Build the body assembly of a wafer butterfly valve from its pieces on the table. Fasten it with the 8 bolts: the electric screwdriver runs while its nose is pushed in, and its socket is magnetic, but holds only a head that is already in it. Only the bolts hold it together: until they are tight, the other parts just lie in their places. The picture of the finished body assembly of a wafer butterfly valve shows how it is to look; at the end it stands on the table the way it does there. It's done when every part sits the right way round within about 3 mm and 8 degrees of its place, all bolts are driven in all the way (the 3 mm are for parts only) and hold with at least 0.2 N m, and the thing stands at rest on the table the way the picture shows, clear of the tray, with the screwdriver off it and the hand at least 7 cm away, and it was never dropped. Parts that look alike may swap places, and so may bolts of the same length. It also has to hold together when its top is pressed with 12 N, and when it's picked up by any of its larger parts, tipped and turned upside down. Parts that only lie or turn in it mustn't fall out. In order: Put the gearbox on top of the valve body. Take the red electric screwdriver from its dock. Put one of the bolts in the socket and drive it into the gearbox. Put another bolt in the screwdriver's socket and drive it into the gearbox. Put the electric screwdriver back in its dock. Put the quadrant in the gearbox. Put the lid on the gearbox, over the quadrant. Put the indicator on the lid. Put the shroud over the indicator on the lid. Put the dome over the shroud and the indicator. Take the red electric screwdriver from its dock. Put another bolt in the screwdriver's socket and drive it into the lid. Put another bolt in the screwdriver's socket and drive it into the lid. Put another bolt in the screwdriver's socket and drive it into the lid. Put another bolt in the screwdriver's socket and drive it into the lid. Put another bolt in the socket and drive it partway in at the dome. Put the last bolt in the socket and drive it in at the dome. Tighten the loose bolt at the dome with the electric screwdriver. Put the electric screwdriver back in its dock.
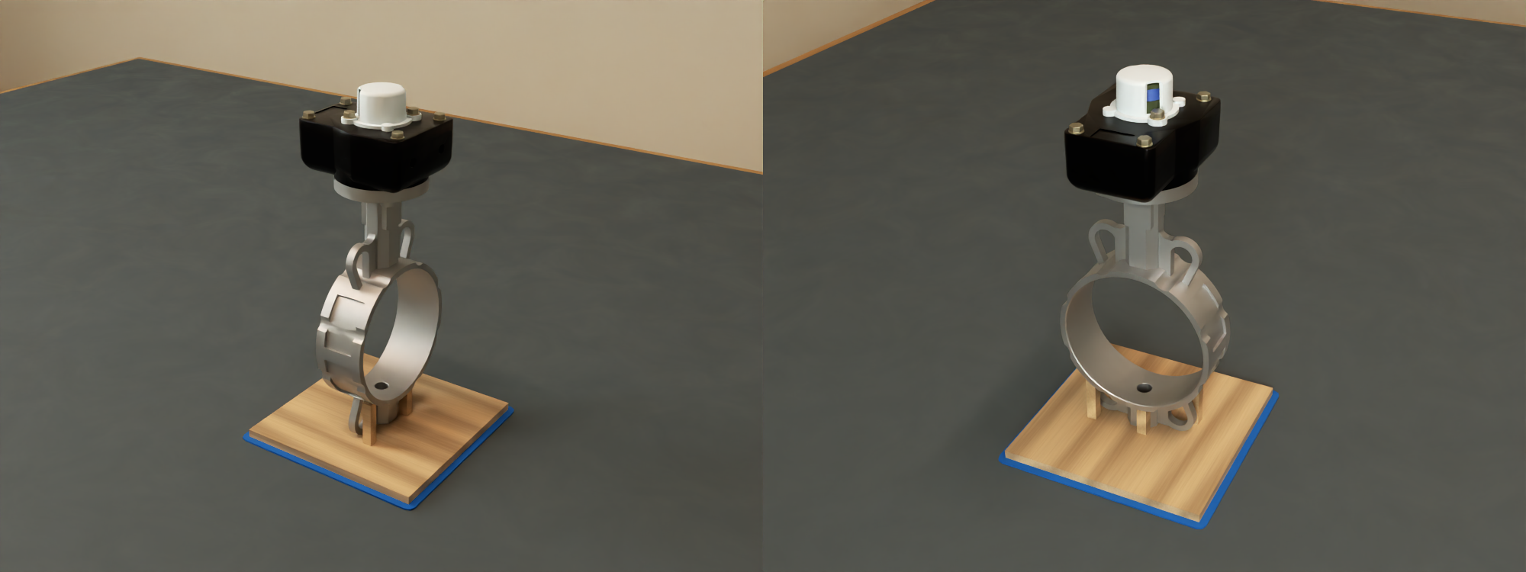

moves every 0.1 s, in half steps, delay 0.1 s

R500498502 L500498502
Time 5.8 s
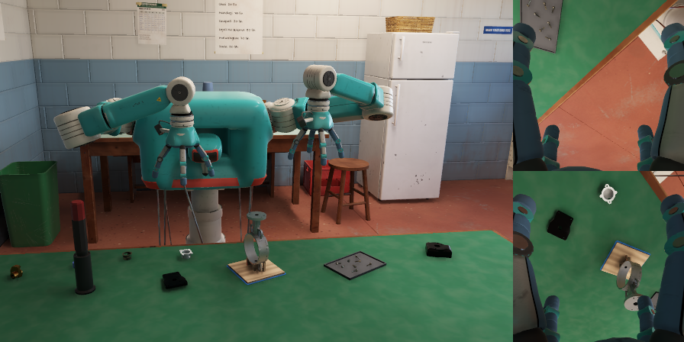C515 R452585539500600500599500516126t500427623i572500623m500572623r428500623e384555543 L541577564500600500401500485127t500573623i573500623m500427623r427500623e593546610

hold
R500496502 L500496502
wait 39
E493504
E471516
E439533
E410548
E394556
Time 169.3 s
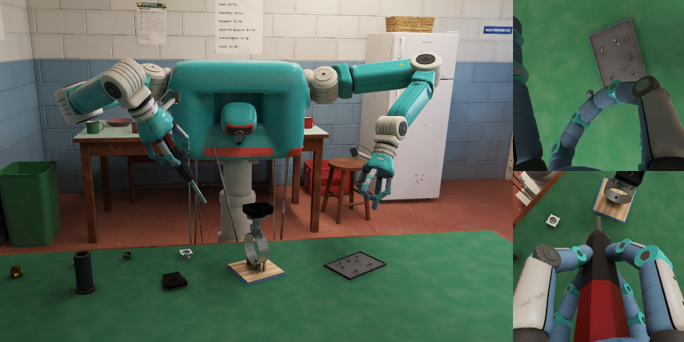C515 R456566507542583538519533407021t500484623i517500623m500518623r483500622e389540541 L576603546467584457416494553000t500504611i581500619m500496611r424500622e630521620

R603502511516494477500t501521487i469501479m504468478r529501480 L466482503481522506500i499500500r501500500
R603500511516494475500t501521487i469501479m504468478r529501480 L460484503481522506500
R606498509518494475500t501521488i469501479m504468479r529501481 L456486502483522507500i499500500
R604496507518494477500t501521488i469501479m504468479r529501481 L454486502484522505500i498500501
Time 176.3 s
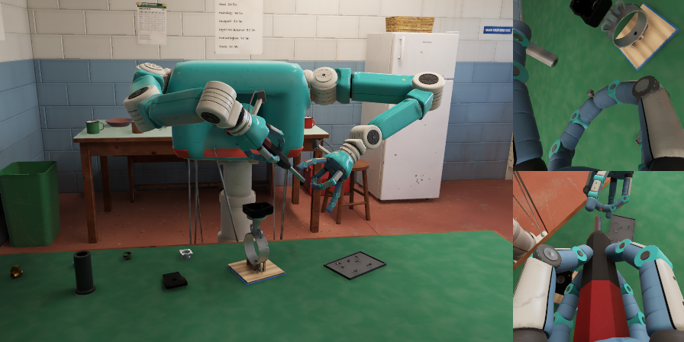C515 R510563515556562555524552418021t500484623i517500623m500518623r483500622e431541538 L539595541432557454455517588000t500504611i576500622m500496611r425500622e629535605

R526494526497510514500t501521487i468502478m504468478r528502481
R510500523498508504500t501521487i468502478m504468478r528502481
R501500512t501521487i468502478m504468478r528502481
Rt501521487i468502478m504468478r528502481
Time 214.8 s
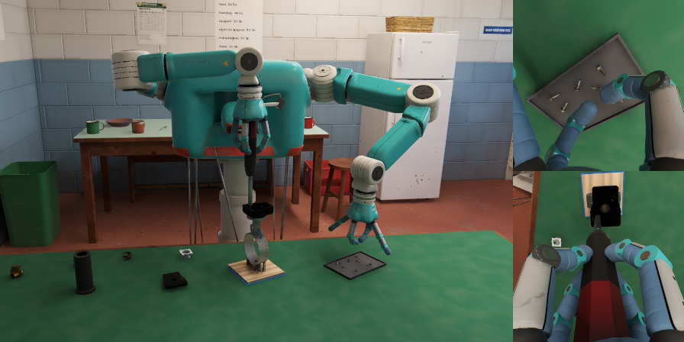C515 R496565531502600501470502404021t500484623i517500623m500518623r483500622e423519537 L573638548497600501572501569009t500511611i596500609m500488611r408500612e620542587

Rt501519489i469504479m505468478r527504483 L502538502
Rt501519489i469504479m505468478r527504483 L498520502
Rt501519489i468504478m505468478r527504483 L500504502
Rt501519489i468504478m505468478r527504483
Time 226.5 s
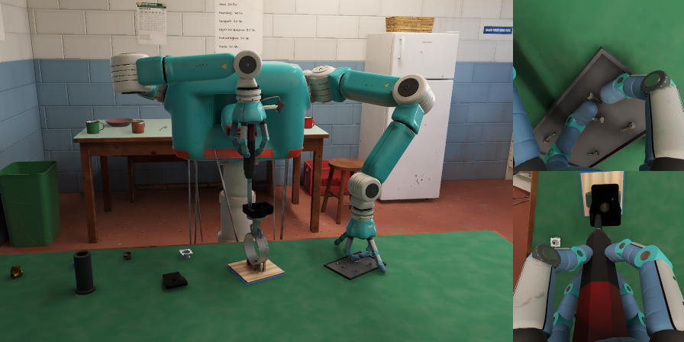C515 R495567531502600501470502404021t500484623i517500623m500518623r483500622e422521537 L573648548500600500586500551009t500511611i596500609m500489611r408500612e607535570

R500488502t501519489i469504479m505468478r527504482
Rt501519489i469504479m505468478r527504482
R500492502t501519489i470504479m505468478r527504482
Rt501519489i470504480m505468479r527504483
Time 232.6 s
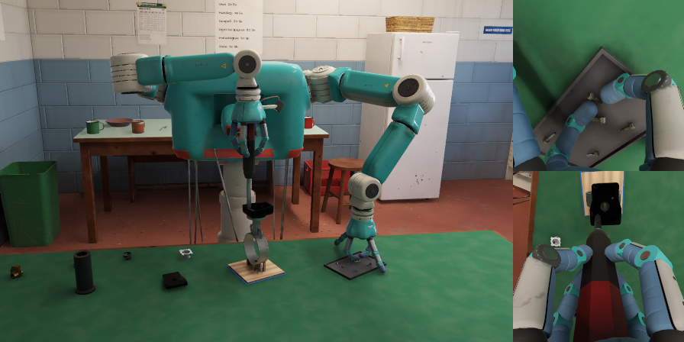C515 R495567530502600502470502404021t500484623i517500623m500518623r483500622e422521537 L573648548500600500586500551010t500511611i596500609m500489611r408500612e608535570

R500500502t501520489i470504480m505468478r527504483
Rt501520489i470504480m505468478r527504483
R500496502t501520489i469504479m505468478r527504483 Lm500499502
Rt501520489i469504479m505468478r527504483
Rt501520489i469504480m505468478r527504483
Rt501520489i470504480m505468478r527504483
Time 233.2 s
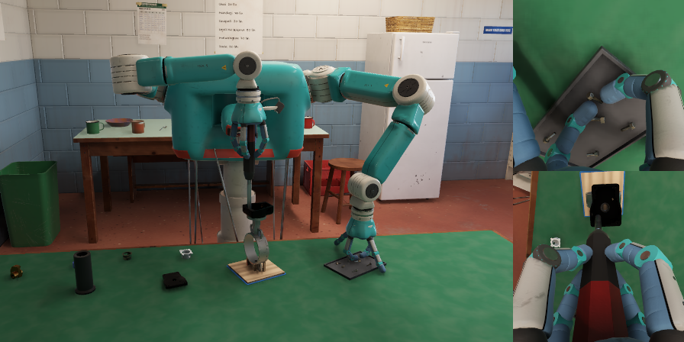C515 R495568531502600502470502404021t500484623i517500623m500518623r483500622e422521537 L573648548500600500586500551009t500511611i596500609m500489611r408500612e607535570

Rt501520489i469504479m505468478r527504483
Rt501520489i468504478m505468478r527504483 Lt500500501m500498501
Rt501520489i468504478m505468478r527504483
Rt501520488i469504478m505468478r527504483
Rt501520488i469504478m505468478r527504483
Rt501520488i469504478m505468478r527504483
Rt501520488i468504478m505468478r527504483
Rt501520488i468504478m505468478r527504483
Rt501520488i469504478m505468478r527504482
Rt501520488i469504478m505468478r527504482
Rt501520488i469504478m505468478r527504482
Rt501520488i469504478m505468478r527504483 Lt500501501
Rt501520488i469504478m505468478r527504483
Rt501520488i469504478m505468478r527504483
Rt501520488i469504478m505468478r527504483
Rt501520488i469504478m505468478r527504483
Rt501520488i469504478m505468478r527504483
Rt501520488i469504478m505468478r527504483
Rt501520488i469504478m505468478r527504483
Rt501520488i469504478m505468478r527504483
Rt501520488i469504478m505468478r527504483
R500498502t501520488i469504478m505468478r527504483
R500502502t501520488i469504478m505468478r527504483
R500506504t501520488i469504478m505468478r527504483 Lt500502501
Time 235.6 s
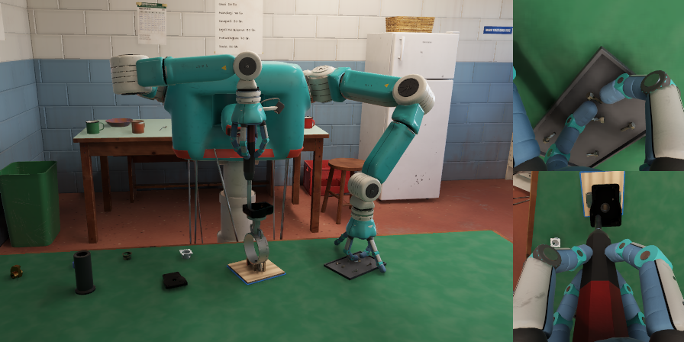C515 R495568531502600501470502404021t500484623i517500623m500518623r483500622e422521537 L573648548500600500586500551009t500511611i596500609m500489611r408500612e608535570

R500508504t501520488i469503478m505468478r527504483
R500508504t501520488i469504479m505469479r527504483
R500510504t501520488i470504480m505469479r527504483
R502508504t501520488i470504480m505469479r527504483
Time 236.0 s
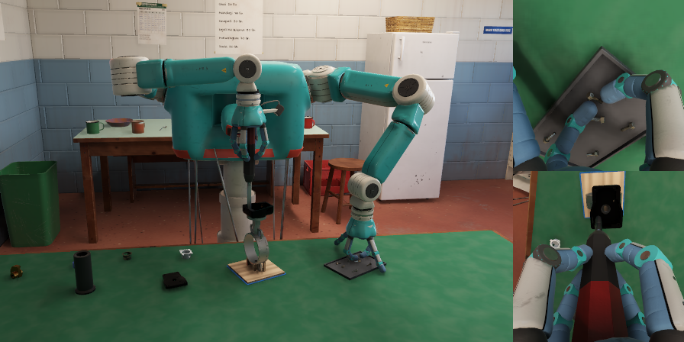C515 R495570531503600501470502405021t500484623i517500623m500518623r483500622e422522537 L573648548500600500586500551010t500512611i596500609m500489611r408500612e607535570

R502506504t501520488i470504480m505469480r527504483
R500508504t501520488i470504480m505469480r527504483 Lm500499502
Rt501520488i469504480m505469480r527504483
Rt501520488i470504480m505469480r527504483 Lt500501502
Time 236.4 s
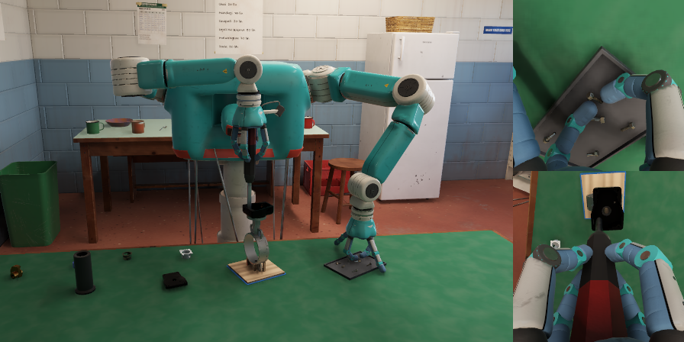C515 R495570532503600501470502404021t500484623i517500623m500518623r483500622e422523537 L573648548500600500586500551010t500512611i596500609m500489611r408500612e607535570

Rt501520488i470504480m505469480r527504483 Lt500500501
Rt501520488i470504480m505469480r527504483 Lm500499501
Rt501520488i470504480m505469480r527504483
Rt501520488i470504480m505469480r527504483
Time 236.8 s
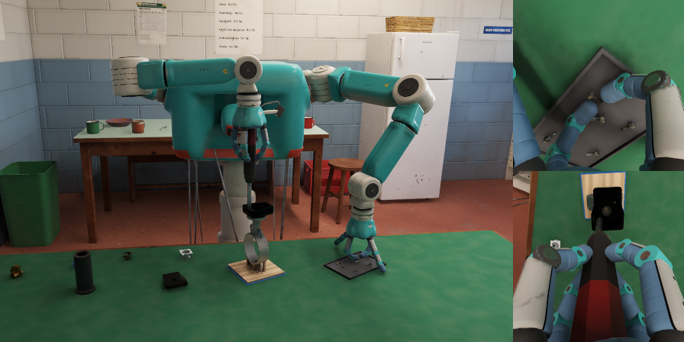C515 R495570532503600501470502404021t500484623i517500623m500518623r483500622e422523537 L573648548500600500586500551010t500512611i596500609m500489612r408500612e607535570

Rt501520488i470504480m505469480r527504483e502532498
R500506500t501520488i470504480m505469480r527504483 Le498502498
Rt501520488i470504480m505469480r527504483
Rt501520488i470504480m505469480r527504483
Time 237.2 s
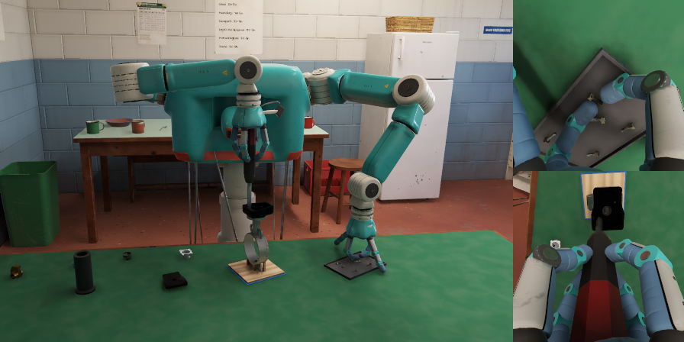C515 R495570531503600501470502404021t500484623i517500623m500518623r483500622e422525537 L573648548500600500586500551010t500511612i596500609m500489612r408500612e607535570

Rt501520488i470504480m505469480r527504483 Lm500499500e491494491
Rt501520488i470504480m505469480r527504483 Lt500500499
Rt501520488i470504480m505469480r527504483 Lt500501500
Rt501520488i470504480m505469480r527504483 Le506508505
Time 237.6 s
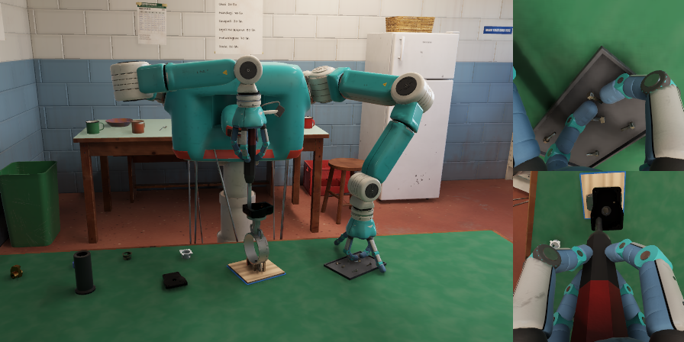C515 R495570532503600501470502404021t500484623i517500623m500518623r483500622e422525537 L573648548500600500586500551009t500511611i596500609m500489611r408500612e606534569

Rt501520488i470504480m505469480r527504483 Lt500500501m500499501
Rt501520488i470504480m505469480r526504483
Rt501520488i470504480m505469480r527504483
Rt501520488i470503480m505469480r526504483
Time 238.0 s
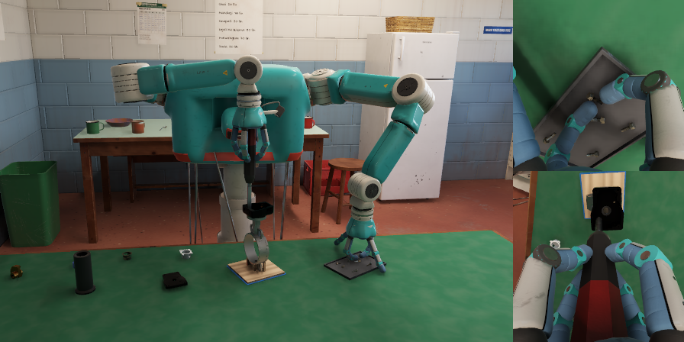C515 R495570532503600501470502404021t500484623i517500623m500518623r483500622e422526537 L573648548500600500586500551009t500511611i596500609m500489611r408500612e607535570

Rt501520488i470503480m505469480r526504483
Rt501520488i470503480m505469480r526504483 Lt500501501
Rt501520488i470503480m505469480r526504484
Rt501520488i470503480m505469480r526504484
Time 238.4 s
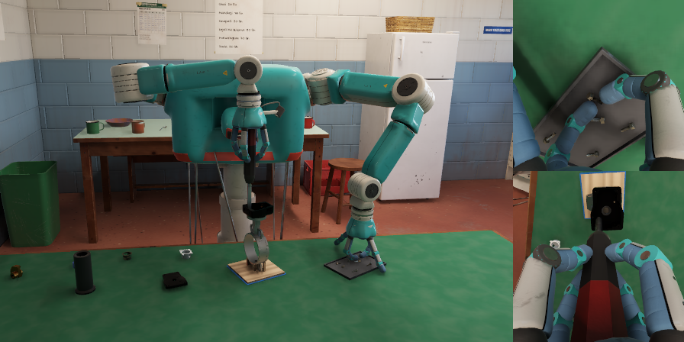C515 R495571532503600501470502404021t500484623i517500623m500518623r483500622e422526537 L573648548500600500586500551009t500511611i596500609m500489611r408500612e607535570

Rt501520488i470503480m505469480r526504484
Rt501521488i470503480m505469480r526504484
Rt501521488i470503480m505469480r526504484
Rt501521488i470503480m505469480r526504484
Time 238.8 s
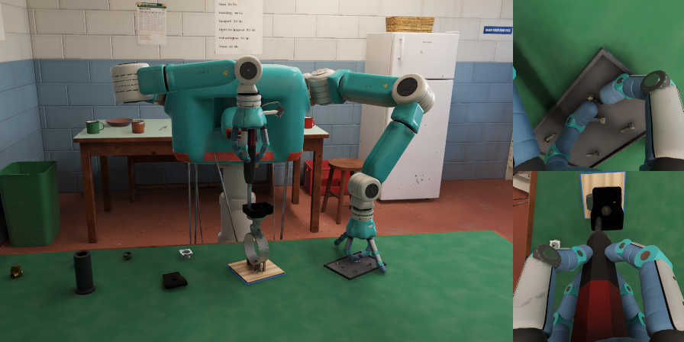C515 R495571532503600501470502404021t500484623i517500623m500518623r483500622e422526537 L573648548500600500586500551009t500511611i596500609m500489611r408500612e607535570

R500506502t501521488i470503480m505469480r526504484
Rt501521487i470503479m505469480r526504483 Lt500502501
Rt501521487i470503479m505469480r526504483
Rt501521488i470503480m505469480r526504484 L500498500
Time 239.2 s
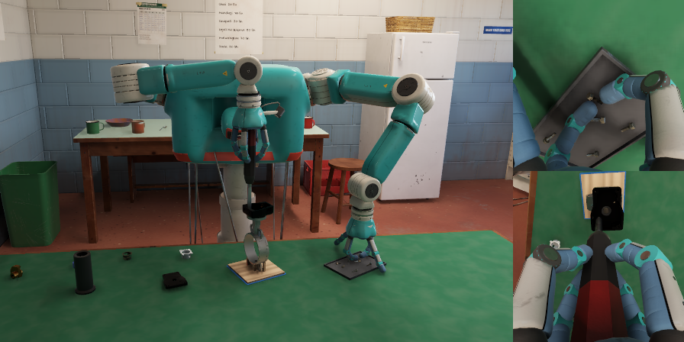C515 R495571532503600501470502404021t500484623i517500623m500518623r483500622e422526537 L573648548500600500586500551009t500511611i596500609m500489611r408500612e607535570

Rt501521487i470503480m505469480r526504483 L500496500
Rt501521487i470503480m505469480r526504483
Rt501521487i470503480m505469480r526504483 L502496498m500500501
Rt501521487i470503480m505469480r526504483 L502498498
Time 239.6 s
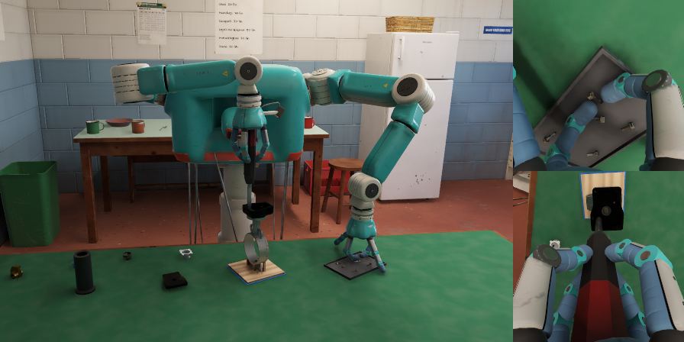C515 R495571532503600501470502404021t500484623i517500623m500518623r483500622e422526537 L573648548500600500586500551010t500512611i596500609m500489611r408500612e607535570

Rt501521487i470503480m505469480r526504483 L500502500t500500501
R498506502t501521487i470503480m505469480r526504484 L500504502t500499500
Rt501521487i470503480m505469480r526504484
Rt501521487i470503480m505469480r526504484 Lt500495500m500505500
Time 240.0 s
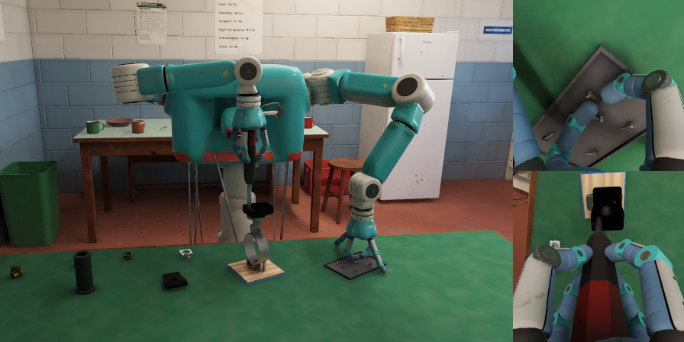C515 R495571532503600501470502404021t500484623i517500623m500518623r483500622e422526537 L573648547500600500586500551009t500511611i596500609m500489611r408500612e607535570

Rt501521487i470503480m505469480r526504483
Rt501521487i470503480m505469480r526504483 L500502502t500496500
R500506502t501521487i470503480m505469480r526504483 Lt500496501m500504501
Rt501521487i470503480m505469480r526504484 Lt500500501m500500501
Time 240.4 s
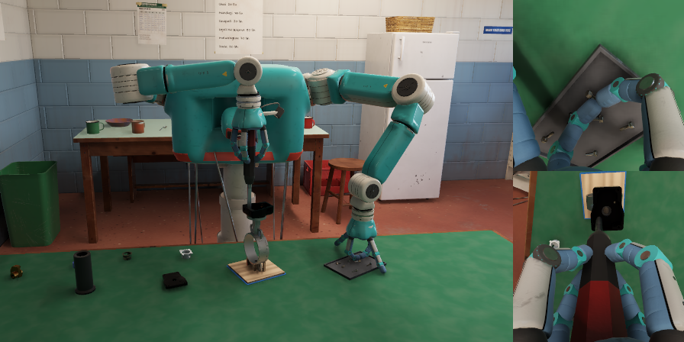C515 R495571532503600501471502404021t500484623i517500623m500518623r483500622e422526537 L573649547500600500586500551000t500507610i596500609m500494610r408500612e607535570

Rt501521487i470503480m505469480r526504484 Lt500498498i498500502m500504497r497500498
Rt501521487i470503480m505469480r526504484 Li497500503r499500499
Rt501521487i470503480m505469480r526504484 Lt500497498i496500503m500506497
Rt501521487i470503480m505469480r526504484 Lr501500501
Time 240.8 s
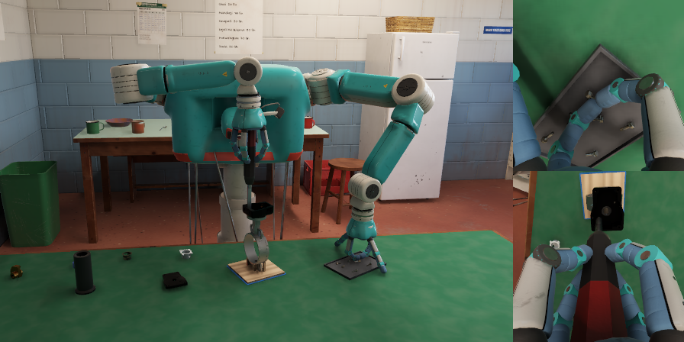C515 R495571532503600501470502404021t500484623i517500623m500518623r483500622e422527537 L573649547500600500586500551000t500506610i594500611m500495610r407500611e607535570

Rt501521487i470503480m505469480r526504484 Li498500502m500505498r503500503
Rt501521487i470503480m505469480r526504484 L500498502i496500503r504500503
Rt501521487i470503480m505469480r526504484 L500490504t500496498m500505497r502500501
Rt501521487i470503480m505469480r526504484 L498482504i498500502r501500500
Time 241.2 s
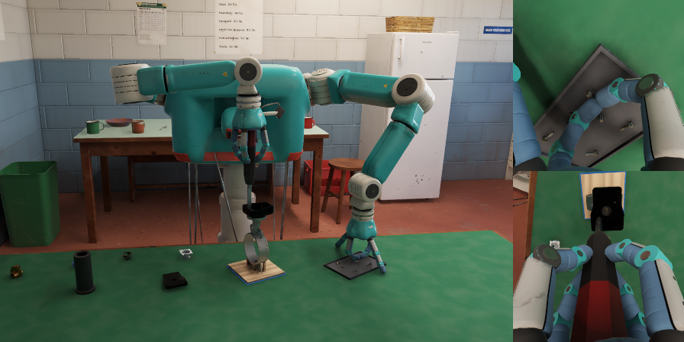C515 R495571532503600501470502404021t500484623i517500623m500518623r483500622e422527537 L573648547500600500586500551000t500506611i591500613m500495611r410500614e607535570

Rt501521487i470503480m505469480r526504484 L498478502i498500501m500506495r502500501
Rt501521487i470503480m505469480r526504484 L500480500t500495497i498500501m500507495r504500503
Rt501521487i470503480m505469480r526504484 L500486502t500495496i498500501m500508494
Rt501521487i470503480m505469480r526504484 Lt500494496i496500503m500509493r504500503
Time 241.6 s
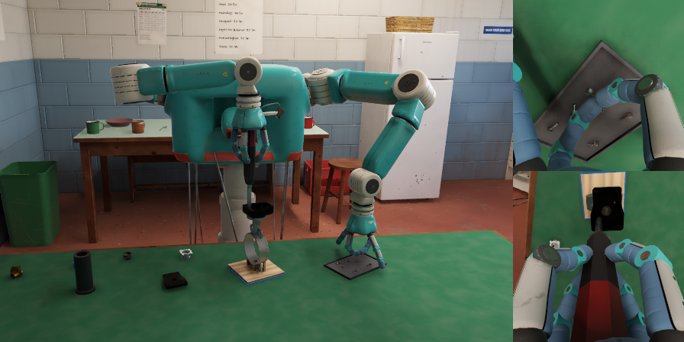C515 R495571532503600501470502404021t500484623i517500623m500518623r483500622e422527537 L573645548500600500586500551000t500506611i587500615m500495611r412500615e608532570

Rt501521487i470503480m505469480r526504484 Lt500494495i495500503m500510492r505500503
Rt501521487i470503480m505469480r526504484 Lt500493495i494500503m500511492
Rt501521487i470503480m505469480r526504484 Lt500493494i496500502m500512490r504500503
Rt501521487i470503480m505469480r526504484 Lt500492494i496500502r505500503
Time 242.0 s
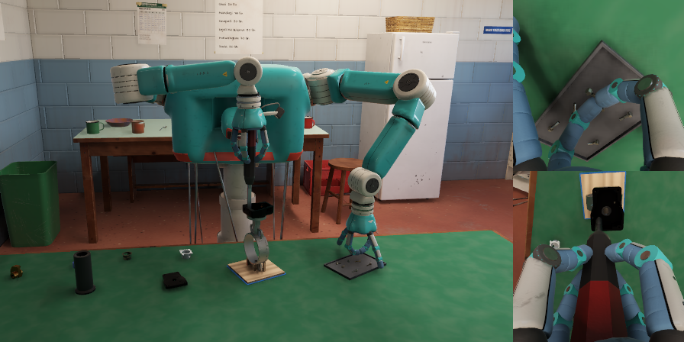C515 R495571532503600501470502404021t500484623i517500623m500518623r483500622e422527537 L573645548500600500586500551000t500506611i582500619m500495611r417500618e608532571

Rt501521487i470503480m505469480r526504484 Lt500492493i496500502m500513489
Rt501521487i470503480m505469480r526504484 Li495500503r502500501
Rt501521487i470503480m505469480r526504484 Lr502500501
Rt501521487i470503480m505469480r526504484
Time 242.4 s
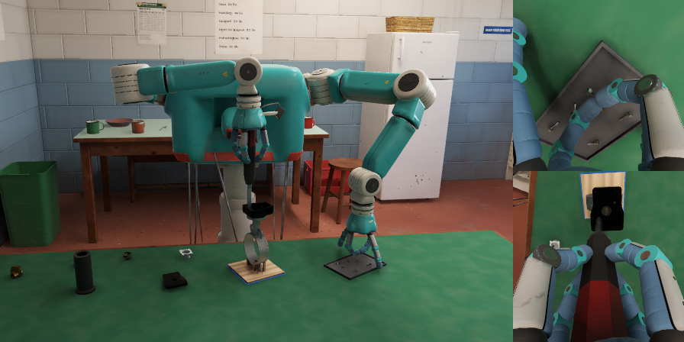C515 R495571532503600501470502404021t500484623i517500623m500518623r483500622e422527537 L573645548500600500586500551000t500506611i577500621m500495611r421500620e608532571

Rt501521487i470503480m505469480r526504484 Li498500501
Rt501521487i470503480m505469480r526504484
Rt501521487i470503480m505469480r526504484 Lr501500500
Rt501521487i470503480m505469480r526504484
Rt501521487i470503480m505469480r526504484 Lr501500500
Rt501521487i470503480m505469480r526504484 Lr502500501
Rt501521487i470504480m505469480r526504484
Rt501521487i470504480m505469480r526504484
Rt501521487i470504480m505469480r526504484
Rt501521487i470504480m505469480r526504484
Rt501521487i470504480m505469480r526504484
Rt501521486i470504480m505469480r526504484
Rt501521486i470504480m505469480r526504484
Rt501521487i470504480m505469480r526504484
Rt501521487i470504480m505469480r526504484
Rt501521487i470504480m505469480r526504484
Rt501521487i470504480m505469480r526504484
Rt501521487i470504480m505469480r526504484
Rt501521487i470503480m505469480r526504484
Rt501521487i470503480m505469480r526504484
Rt501521487i470503480m505469480r526504484
Rt501521487i470503480m505469480r526504484
Rt501521487i470503480m505469480r526504484
Rt501521487i470503480m505469480r526504484
Rt501521487i470503480m505469480r526504484
Rt501521487i470503480m505469480r526504484 Lt500492494
Rt501521487i470503480m505469480r526504484
Rt501521487i470503480m505469480r526504484
Rt501521487i470503480m505469480r526504484
Rt501521487i470503480m505469480r526504484
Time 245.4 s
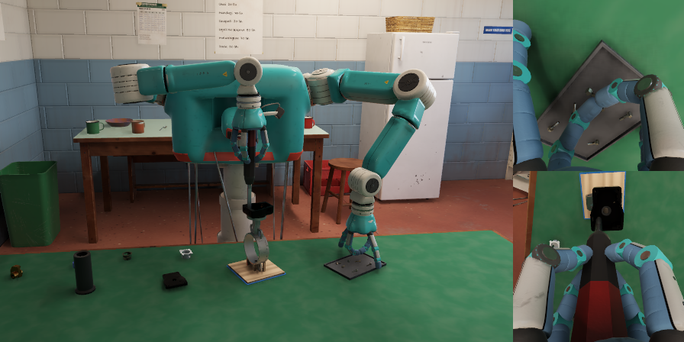C515 R495571532503600501470502404021t500484623i517500623m500518623r482500622e422527537 L573645548500600500586500551000t500505611i576500622m500495611r425500622e608532571

Rt501521487i470503480m505469480r526504484
Rt501521487i470503480m505469480r526504484
Rt501521487i470503480m505469480r526504484
Rt501521487i470503480m505469480r526504484
Rt501521487i470503480m505469480r526504484
Rt501521487i470503480m505469480r526504484
Rt501521488i470503480m505469481r526504485
Rt501521488i470503480m505469481r526504485
Rt501521488i470503480m505469481r526504485
Rt501521487i470503480m505469480r526504484
Rt501521487i470503480m505469480r526504484
Rt501521487i470503480m505469480r526504484
Rt501521487i470503480m505469480r526504484
Rt501521487i470503480m505469480r526504484
Rt501521487i470503480m505469480r526504484
Rt501521487i470503480m505469480r526504484
Rt501521487i470503480m505469480r526504484
Rt501521487i470503480m505469480r526504484
R500500502t501521487i470503480m505469480r526504484 L500490500e496490498
R500488502t501521487i470503480m505469480r526504484 L498466500e492464495
R502474502t501521487i470503479m505469480r526504484 L492444505500498502500
R502462504t501521487i469503479m505469480r526504484 L478434524501490510500
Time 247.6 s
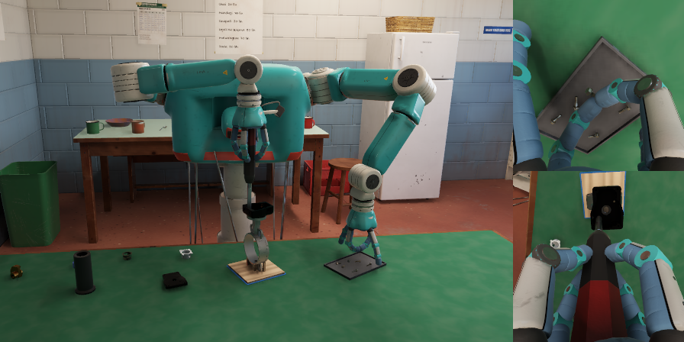C515 R495570531502600501470502405021t500484623i517500623m500518623r482500622e422526537 L572640547500600500586500551000t500505611i576500622m500495611r425500622e607529570

R502454504500498498500t501521487i469503479m505469479r526504484 L468436543504482518500
R500452500501496492500t501521487i469503479m505468479r526504484 L461444551506476523500e536478547
R496464498503492484500t501521487i469503479m505468479r526504484 L457456553506474525500
R495480492506488476500t501521487i470503479m505469479r526504484 L455460554508474525500
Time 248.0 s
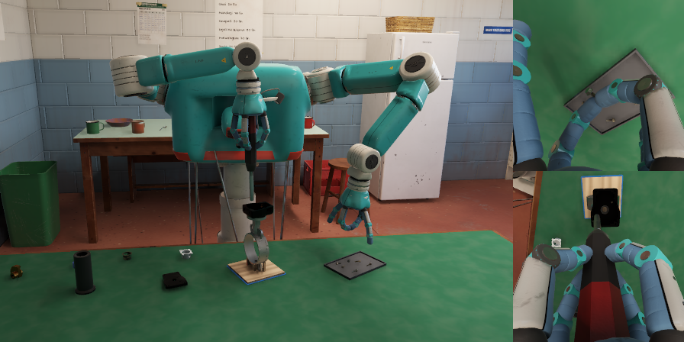C515 R496561531508600503474505404021t500484622i517500623m500518623r482500622e421522537 L564627558484599502575511565000t500505611i576500622m500495611r425500622e615520580

R495494490507486470500t501521487i470503479m505469479r526504484 L455460554508474525500
R495502492507484466500t501521487i469503479m505469479r526504484 L457462553506472525500
R495502492509484467500t501521487i469503479m505468479r526504484 L460464545506472525500
R497502492509484469500t501521487i469503479m505468479r526504484 L465464533506474525500
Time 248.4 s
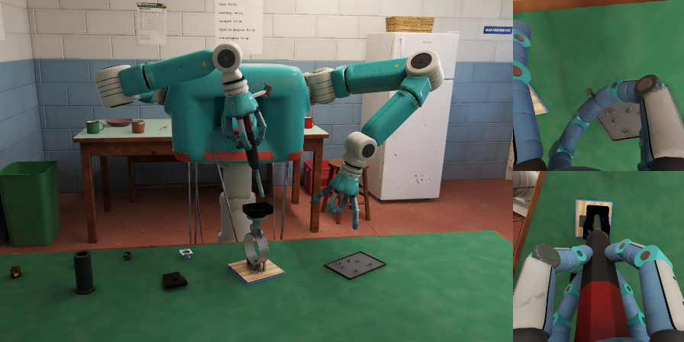C515 R495561529527596509485514402021t500484622i517500623m500518623r482500622e413528536 L555620567468595502560519578000t500505611i576500622m500495611r425500622e619519587

R499504492509484469500t501521487i469503479m505469479r526504484 L470464522506474525500
R497506492509484467500t501521487i469503479m505469479r526504484 L473464510506474525500
R495506490509486467500t501521487i469503479m505469479r526504484 L476464498506474525500
R497506490507486466500t501521487i469503479m505469479r526504484 L481464486506474525500
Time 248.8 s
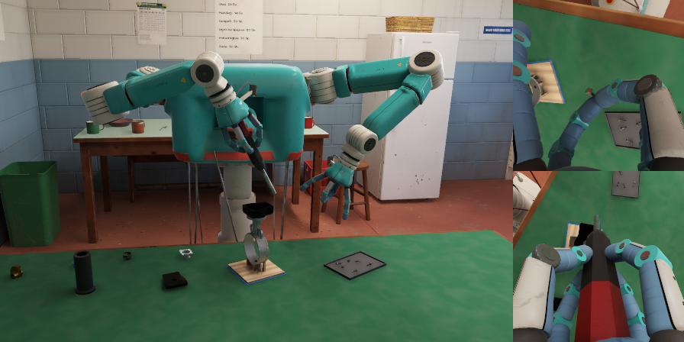C515 R495563527548586520501522403021t500484622i517500623m500518623r482500622e405539537 L549613571451587498540524589000t500505611i576500622m500495611r425500622e623519595

R499504488507484466500t501521487i469503479m505469479r526504484 L488464477506474527500
R499504490509484469500t501521487i469503478m505469479r526504484 L495466467506474527500
R499504490509484469500t501521487i469503478m505468479r526504484 L497464462506474525500
R499506490509484467500t501521487i469503478m505468479r526504484 L498460454506474525500e512520527
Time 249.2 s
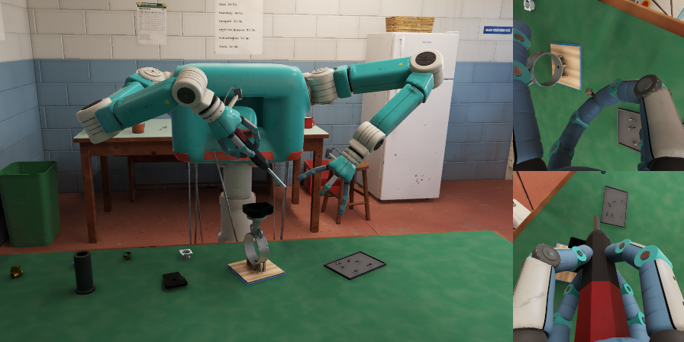C515 R495565524565568533520526406021t500484622i517500623m500518623r482500622e400553540 L546605563436576490514525596000t500505611i576500622m500495611r425500622e626520603

R499506492509484467500t501521487i469503479m505469479r526504484 L496460448506474525500
R501504492507486470500t501521487i469503478m505469479r526504484 L499460444506472525500
R501502494506490476500t501521487i469503478m505469479r526504484 L497462444506474525500m500513488
R498500498503494488500t501521487i469503478m505469479r526504484 L491468443506476523500e506540503
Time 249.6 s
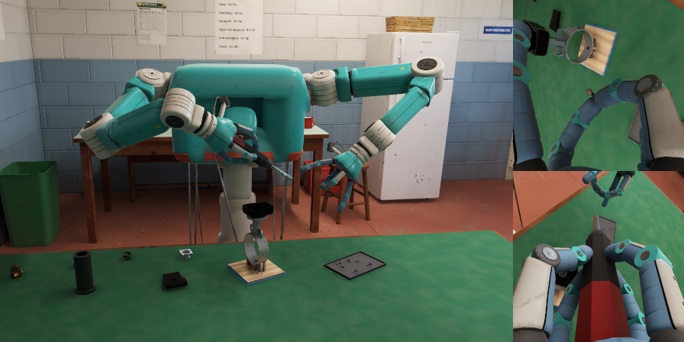C515 R496566523574552542534525409021t500484622i517500623m500518623r482500622e401560542 L545598552427566481494521598000t500505611i576500622m500495611r425500622e628524606

R500496500500498496500t501521487i469503478m505469479r526504484e500500500 L480476448504480520500
R500494500t501521487i469503478m505469479r526504484 L469488463501488512500e496528476
Rt501521487i469503478m505468479r526504484 L468496479
Rt501521487i469504478m505469479r526504484 L480500494
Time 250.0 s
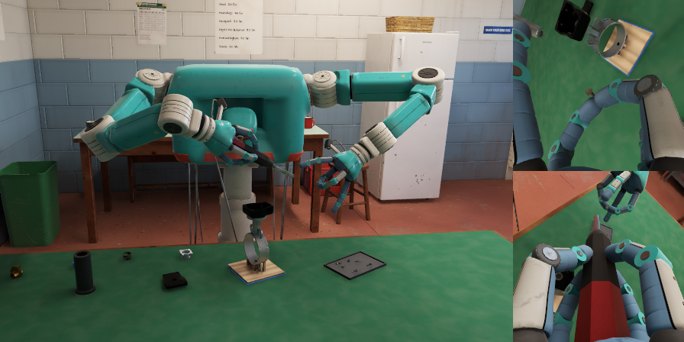C515 R495567522575549544536525410021t500484622i517500623m500518623r482500622e401563542 L540595542422557474480517597000t500505611i576500622m500495611r425500622e628532602

Rt501521487i469504478m505469479r526504484 L494496499
Rt501521487i469504478m505469479r526504484
Rt501521487i469504478m505468479r526504484
Rt501521487i469504478m505468479r526504484
Rt501521487i469504478m505469479r526504484
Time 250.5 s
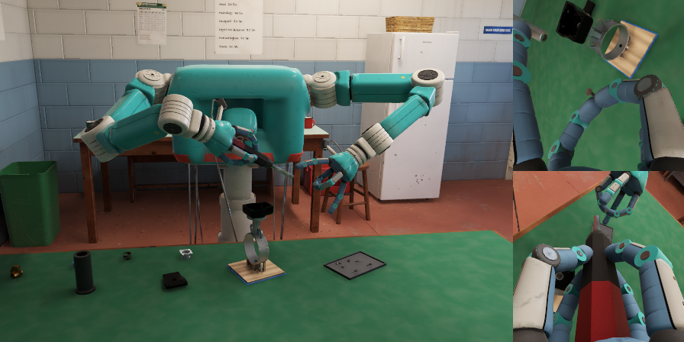C515 R495566522575549544536525410021t500484622i517500623m500518623r482500622e401562542 L539595542422557474480517596000t500505611i576500622m500495611r425500622e627532601

Rt501521487i469504478m505469479r526504484 L500496502
Rt501521487i469504478m505469479r526504484 Lt500493494
Rt501521487i469504478m505468479r526504484
Rt501521487i469504478m505468479r526504484
Rt501521487i469504478m505469479r526504484
Rt501521487i469504478m505469479r526504484
Rt501521487i469504478m505469479r526504484
Rt501521487i469504478m505468479r526504484
Rt501521487i469504478m505468479r526504484
Rt501521487i469504478m505468479r526504484
Rt501521487i469504478m505469479r526504484
Rt501521487i469504478m505469479r526504484
Rt501521487i469504478m505468479r526504484
Rt501521488i469504479m505468479r526504484
Rt501521487i469504478m505468479r526504484 Lm500514488
Rt501521487i469504478m505469479r526504484
Rt501521487i469504478m505469479r526504484
Rt501521488i469504479m505468479r526504484
Rt501521488i469504479m505468479r526504484
Rt501521488i469504478m505468479r526504484
Rt501521488i469504478m505468479r526504484
Rt501521487i469504478m505468479r526504484
Rt501521487i469504478m505468479r526504484
Rt501521487i469504478m505468479r526504484
Rt501521487i469504478m505468479r526504484
Rt501521487i469504478m505468479r526504484
Rt501521487i469504478m505469479r526504484
Rt501521487i469504478m505469479r526504484
Rt501521488i469504479m505468479r526504484
Rt501521487i469504478m505468478r526504484
Rt501521487i469504478m505468478r526504484
Rt501521487i469504478m505469479r526504484
Rt501521487i469504478m505469479r526504484
Rt501521488i469504479m505468479r526504484
Rt501521487i469504478m504468478r526504484
Rt501521487i469504478m504468478r526504484
